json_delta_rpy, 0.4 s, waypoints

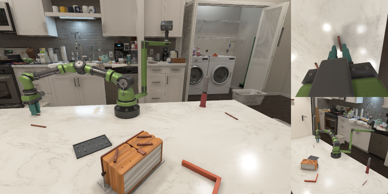R -432 -395 25, 0 0 -100, -58 81 0, 21. Camera 634 -599 417, -59 74 -33, 78 62 0

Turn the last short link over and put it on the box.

{"arm": {"position": {"x": 9.1, "y": -12.9, "z": -2.8}}}
